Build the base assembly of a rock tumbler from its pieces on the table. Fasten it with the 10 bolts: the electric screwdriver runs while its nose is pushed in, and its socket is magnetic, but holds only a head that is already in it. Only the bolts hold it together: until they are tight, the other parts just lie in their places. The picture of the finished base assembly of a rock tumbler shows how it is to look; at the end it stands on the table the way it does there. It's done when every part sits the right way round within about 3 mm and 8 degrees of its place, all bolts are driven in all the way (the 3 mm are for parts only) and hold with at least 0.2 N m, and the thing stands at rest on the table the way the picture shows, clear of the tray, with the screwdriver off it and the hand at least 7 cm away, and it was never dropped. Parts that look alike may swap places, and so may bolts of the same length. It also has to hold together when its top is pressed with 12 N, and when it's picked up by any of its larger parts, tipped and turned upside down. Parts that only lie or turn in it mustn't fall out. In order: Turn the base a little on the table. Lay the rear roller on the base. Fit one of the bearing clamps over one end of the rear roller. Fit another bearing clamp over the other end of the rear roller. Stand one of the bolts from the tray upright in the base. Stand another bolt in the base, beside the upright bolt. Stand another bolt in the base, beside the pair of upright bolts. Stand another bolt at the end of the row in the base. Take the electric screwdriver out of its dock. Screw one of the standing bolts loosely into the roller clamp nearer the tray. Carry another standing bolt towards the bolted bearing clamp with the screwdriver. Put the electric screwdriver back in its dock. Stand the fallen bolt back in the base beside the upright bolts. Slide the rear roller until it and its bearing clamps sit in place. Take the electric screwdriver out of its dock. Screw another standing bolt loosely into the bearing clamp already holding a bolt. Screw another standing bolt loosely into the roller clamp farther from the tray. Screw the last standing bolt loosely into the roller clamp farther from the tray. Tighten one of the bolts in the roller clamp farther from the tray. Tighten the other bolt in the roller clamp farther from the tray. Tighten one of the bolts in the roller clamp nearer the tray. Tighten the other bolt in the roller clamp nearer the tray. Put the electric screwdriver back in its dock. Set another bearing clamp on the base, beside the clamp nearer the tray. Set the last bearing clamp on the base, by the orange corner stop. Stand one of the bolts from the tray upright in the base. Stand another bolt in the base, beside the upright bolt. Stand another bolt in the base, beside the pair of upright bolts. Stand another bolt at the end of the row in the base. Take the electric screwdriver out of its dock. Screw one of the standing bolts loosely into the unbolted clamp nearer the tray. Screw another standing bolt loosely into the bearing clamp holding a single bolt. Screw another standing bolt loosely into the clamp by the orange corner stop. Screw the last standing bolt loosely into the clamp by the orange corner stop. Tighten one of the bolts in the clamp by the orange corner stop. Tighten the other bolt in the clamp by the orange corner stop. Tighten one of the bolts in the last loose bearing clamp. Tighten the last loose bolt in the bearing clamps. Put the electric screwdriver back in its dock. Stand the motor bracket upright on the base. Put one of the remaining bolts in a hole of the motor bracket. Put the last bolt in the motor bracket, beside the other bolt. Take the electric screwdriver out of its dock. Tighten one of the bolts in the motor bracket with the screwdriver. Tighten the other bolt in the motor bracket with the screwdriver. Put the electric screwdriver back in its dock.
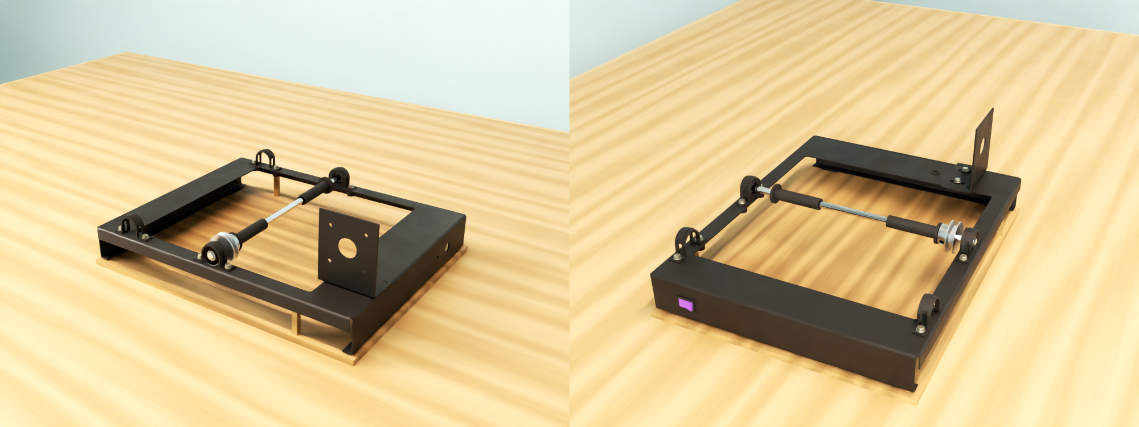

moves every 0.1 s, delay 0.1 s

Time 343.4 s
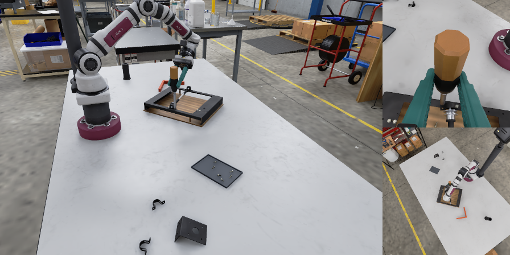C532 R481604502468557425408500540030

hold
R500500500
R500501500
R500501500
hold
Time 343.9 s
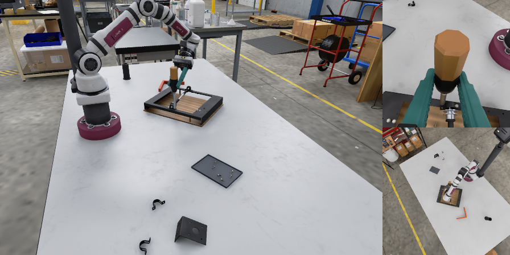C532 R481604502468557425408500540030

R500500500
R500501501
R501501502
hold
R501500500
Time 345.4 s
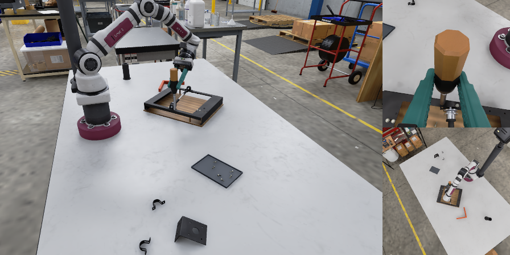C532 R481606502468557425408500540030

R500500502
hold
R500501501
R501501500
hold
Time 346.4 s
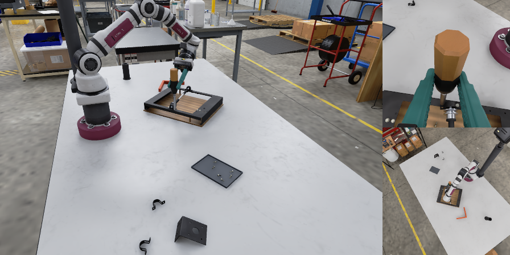C532 R481606502468557424408501540030

hold
hold
hold
hold
hold
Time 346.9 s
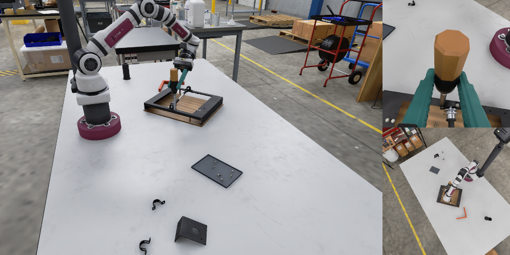C532 R481606502468557424408501540030

R500501500
R500503500
R500493500
R500469500
R500460500
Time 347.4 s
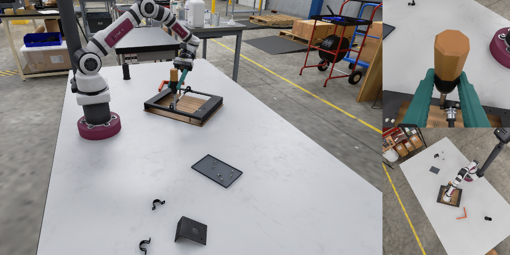C532 R481605502468557424408501540030

R500476500
R500493500
hold
hold
hold
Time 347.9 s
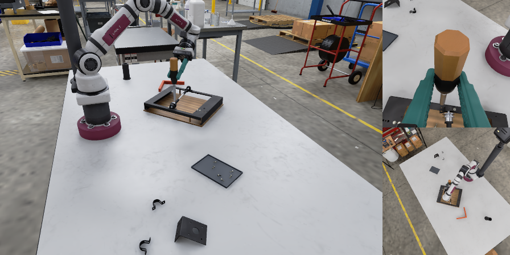C532 R481595502468557425408500540030

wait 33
R500502500
R500507500
R500510499
R500511499
R500510500
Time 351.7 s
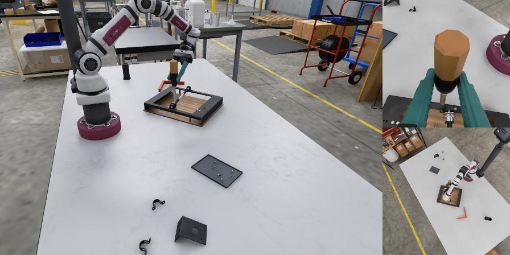C532 R481598502467557425408500540030

R500508500
R500506500
R500505500
R500503500
R500501500
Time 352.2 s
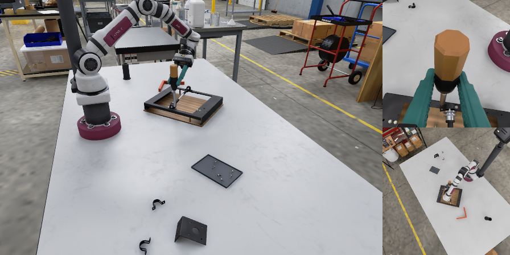C532 R481602502468557425408500540030

hold
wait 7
R500501501
R501502501
R501502501
R501502501
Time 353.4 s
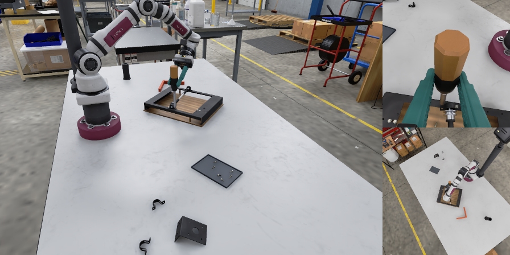C532 R481603502468557425408500540030

hold
R500500500
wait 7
R500500500
hold
R500500500
R500500500
R500501500
hold
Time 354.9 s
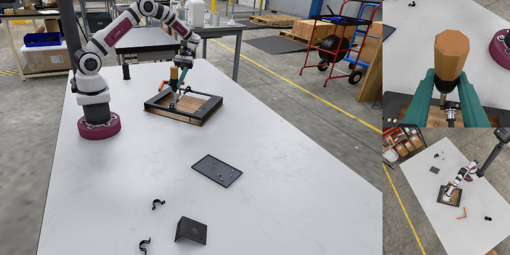C532 R481604502468557425408500540030

hold
R500500500
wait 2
R500500500
R500501500
hold
R500500501
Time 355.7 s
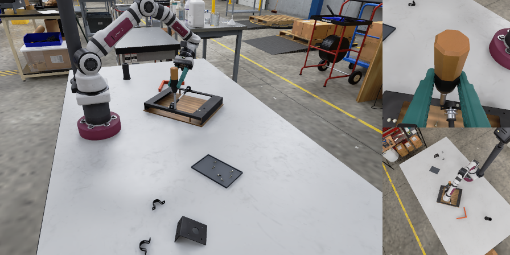C532 R481605502468557425408500540030

R500500501
hold
R501500500
R501501499
hold
R499500499
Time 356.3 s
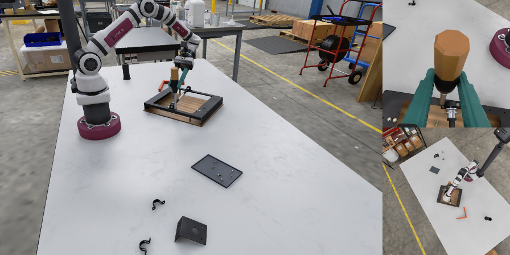C532 R481605502468557425408500540030

R499500499
R499500499
R499500500
R499500501
R499500501
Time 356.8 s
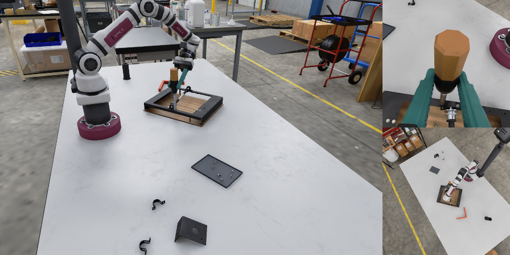C532 R481605502468557425408500540030

R499500501
R500500502
hold
R501501501
hold
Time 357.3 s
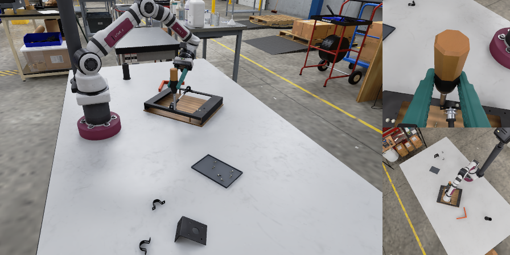C532 R481606502468557424408501540030

R500500500
R500500500
R500501500
hold
hold
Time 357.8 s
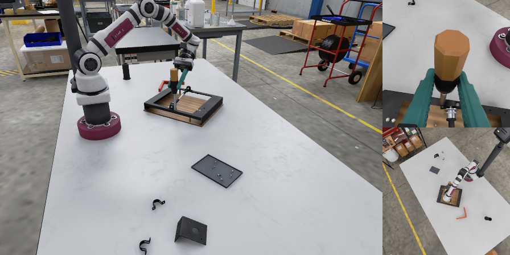C532 R481606502468557425408501540030

hold
hold
hold
hold
hold
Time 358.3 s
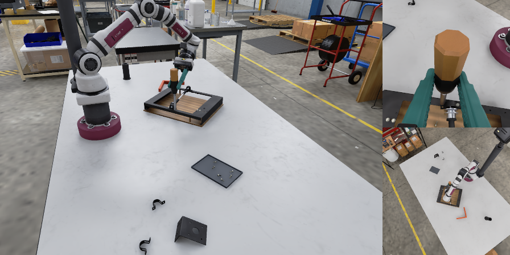C532 R481606502468557424408501540030

hold
hold
R500502500
R500503500
R500487500
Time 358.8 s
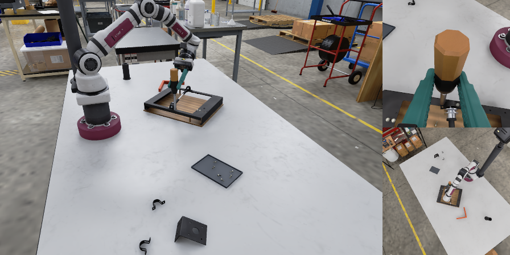C532 R481606502468557424408501540030

R500463500
R500463500
R500482500
hold
hold
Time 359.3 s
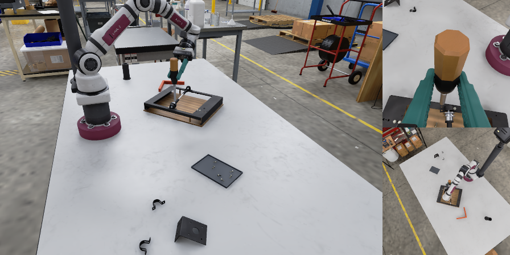C532 R481595502468558425408500540030

hold
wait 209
R499499501
R497495509500493500500
R494491518501486501500
R492489524501482501500
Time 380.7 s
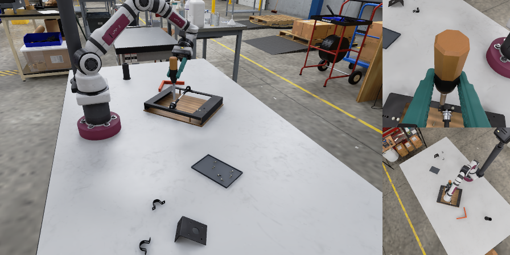C532 R480594504470557424407500536030

R491489525501481501500
R490490526502481501500
R490491526502482501500
R489492525501482501500
R489493524501481501500
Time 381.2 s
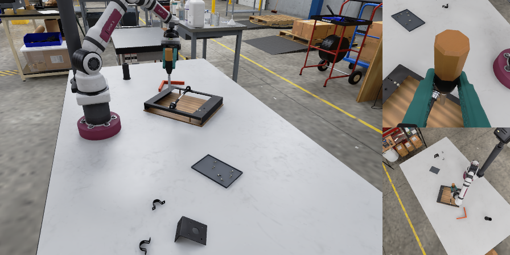C532 R475589518500559420400499499030

R489492525502481501500
R489491526502482502500
R488491527501482501500
R488493527501481501500
R488493528501481501500
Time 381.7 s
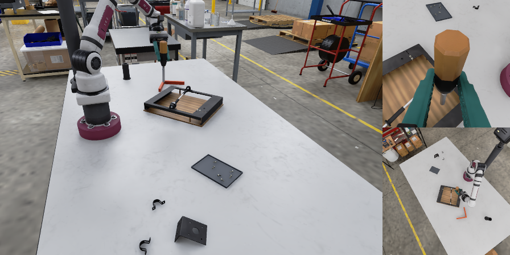C532 R469584532527561426407497464030

R488494528501481501500
R488495528502481501500
R487495528502481501500
R485495529501482501500
R484495531501482501500
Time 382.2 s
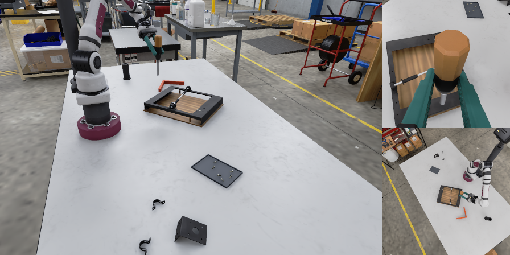C532 R462582547550563441425497434030

R483495532501481501500
R482495532502481500500
R482495533502481500500
R482495535501481501500
R480496538501481501500
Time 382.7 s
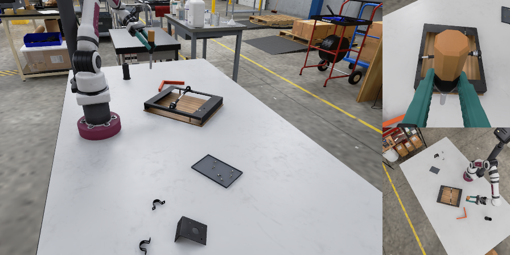C532 R452579564566565462452498412030

R479498539501481500500
R478498538502480499500
R478498537502480500500
R476498538501480500500
R474499540501481499500
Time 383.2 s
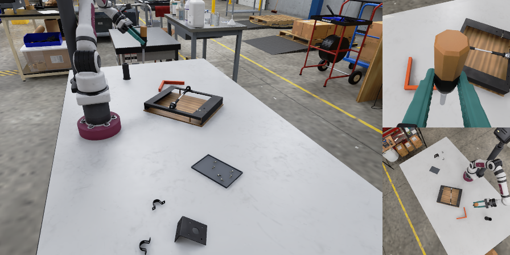C532 R440578584575565489486499401030

R472501540502481499500
R471502541502481499500
R469502543501480498500
R467502545501480498500
R466503545501481498500
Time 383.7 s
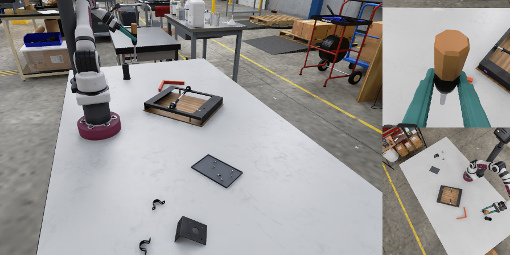C532 R426579603577563513517500401030

R466505543502482498500
R466507541502483497500
R468508538502484497500
R474508530501487498500
R480508521501490499500
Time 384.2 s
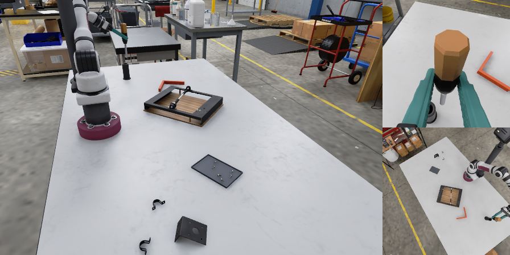C532 R408582625572559537546500411030

R488511513501493499500
R494512508
R498509504501499500500
hold
hold
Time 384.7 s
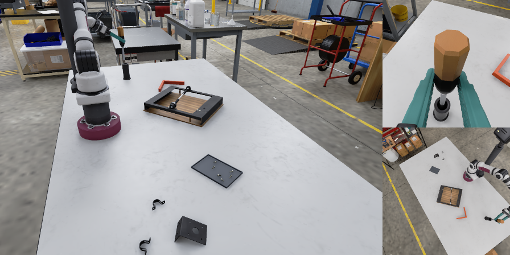C532 R401588632568557546556500417030

hold
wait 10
R500501500
R501507500
R502512500
R501514500
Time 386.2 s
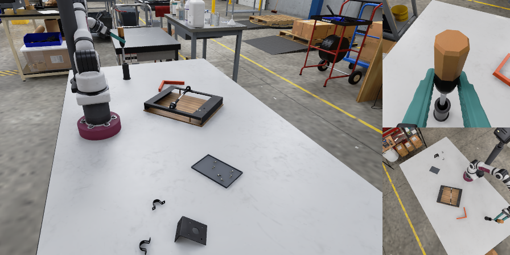C532 R402589632568558546555500417030

R500515500
R500520499
R500525499
R500528500
R499527500
